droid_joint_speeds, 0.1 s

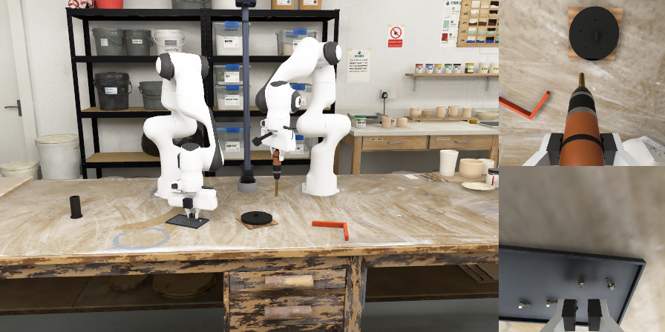R joints 31 18 -9 155 21 7 24, 429 -243 31, 0 0 -100, 37 93 0, 10. L joints 5 -12 30 140 8 50 -37, 434 94 268, 0 0 -100, -91 -41 0, 32. Camera 2013 -113 618, -97 6 -24, 6 100 0

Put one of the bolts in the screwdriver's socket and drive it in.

[-0.04, 0.07, 0.07, -0.04, 0.04, -0.04, -0.02, 0.87, 0.00, 0.00, 0.00, 0.00, 0.00, 0.00, 0.00, 1.00]
